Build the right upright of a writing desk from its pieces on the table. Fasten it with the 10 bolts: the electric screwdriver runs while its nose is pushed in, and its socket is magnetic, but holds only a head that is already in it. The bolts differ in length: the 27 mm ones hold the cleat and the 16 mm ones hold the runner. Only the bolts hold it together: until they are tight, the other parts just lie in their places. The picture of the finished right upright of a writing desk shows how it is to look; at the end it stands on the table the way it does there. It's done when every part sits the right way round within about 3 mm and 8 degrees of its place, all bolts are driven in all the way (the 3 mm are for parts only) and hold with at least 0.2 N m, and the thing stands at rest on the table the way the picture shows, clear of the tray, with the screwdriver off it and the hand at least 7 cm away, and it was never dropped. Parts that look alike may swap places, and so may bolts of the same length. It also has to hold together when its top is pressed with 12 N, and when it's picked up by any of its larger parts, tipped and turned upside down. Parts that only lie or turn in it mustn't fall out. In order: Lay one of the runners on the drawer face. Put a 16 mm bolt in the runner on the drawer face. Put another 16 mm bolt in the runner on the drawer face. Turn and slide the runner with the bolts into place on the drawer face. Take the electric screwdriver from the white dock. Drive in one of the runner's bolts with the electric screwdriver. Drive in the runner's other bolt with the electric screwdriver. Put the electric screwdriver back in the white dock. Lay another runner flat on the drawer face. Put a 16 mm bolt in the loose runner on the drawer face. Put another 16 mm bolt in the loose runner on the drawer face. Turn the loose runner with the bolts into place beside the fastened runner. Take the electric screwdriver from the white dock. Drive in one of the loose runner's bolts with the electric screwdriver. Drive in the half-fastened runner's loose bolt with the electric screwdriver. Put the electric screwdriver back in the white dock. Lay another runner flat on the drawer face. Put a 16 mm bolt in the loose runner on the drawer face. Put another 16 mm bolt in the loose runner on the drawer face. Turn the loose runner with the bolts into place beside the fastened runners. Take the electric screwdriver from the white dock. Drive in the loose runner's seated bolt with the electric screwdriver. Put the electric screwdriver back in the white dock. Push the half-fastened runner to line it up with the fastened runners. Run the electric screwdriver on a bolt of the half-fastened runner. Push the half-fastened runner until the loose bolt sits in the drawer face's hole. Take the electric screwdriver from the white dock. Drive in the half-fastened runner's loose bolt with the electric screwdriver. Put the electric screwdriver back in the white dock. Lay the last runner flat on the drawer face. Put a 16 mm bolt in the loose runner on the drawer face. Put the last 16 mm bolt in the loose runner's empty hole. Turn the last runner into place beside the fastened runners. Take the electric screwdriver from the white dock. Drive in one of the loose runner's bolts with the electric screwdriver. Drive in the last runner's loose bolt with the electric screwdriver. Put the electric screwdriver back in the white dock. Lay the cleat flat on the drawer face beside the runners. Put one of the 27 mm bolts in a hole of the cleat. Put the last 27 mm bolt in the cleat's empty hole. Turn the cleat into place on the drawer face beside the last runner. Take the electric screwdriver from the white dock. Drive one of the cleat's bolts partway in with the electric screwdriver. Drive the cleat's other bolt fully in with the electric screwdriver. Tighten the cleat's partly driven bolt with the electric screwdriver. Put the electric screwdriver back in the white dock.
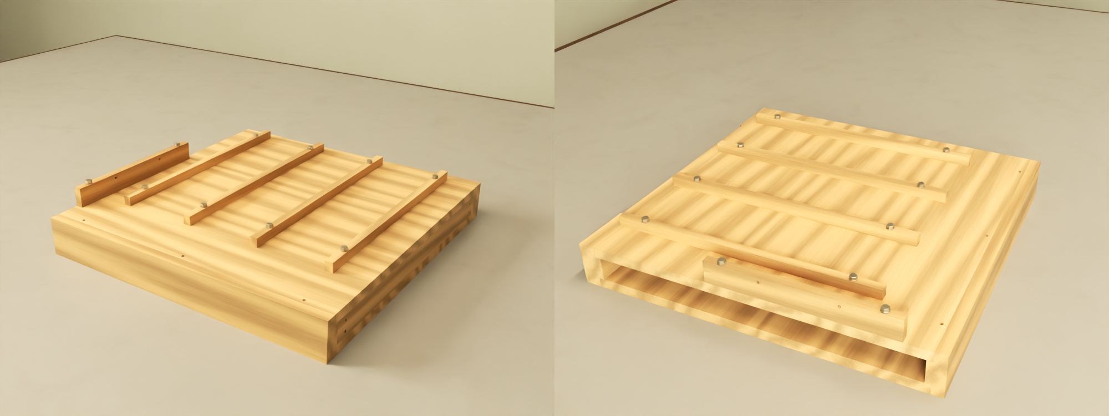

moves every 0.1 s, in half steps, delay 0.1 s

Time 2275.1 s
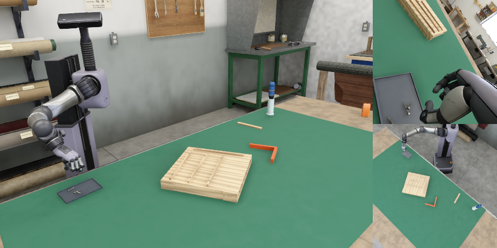C522 R389641494500600500594500465008t514523591i515553592m506536562r492534555e331606564

Rt500501497i501492496m500500499r500500499
Rt501510494i503486492m500500498r500500497
Rt502516491i504483489m500500497
Rt501513495i502490495
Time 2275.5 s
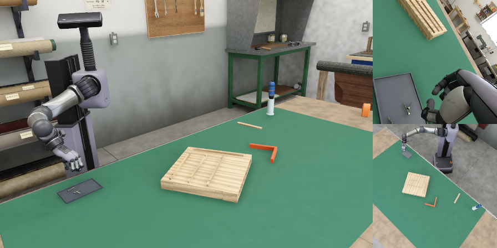C522 R389641494500600500594500465001t515527588i516545588m506536561r492534554e331606564

Rt499497502i498510505m499500502r500500503
Rt499496503m499500502r500500503
Rt499496503
Rm500500502
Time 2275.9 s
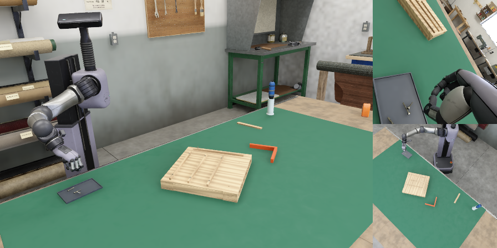C522 R389641494500600500594500465000t515531588i516547590m505536561r492534555e331606564

Ri500501501
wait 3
R500500502500506500500
R498506502500522500500
R496514501500540500500
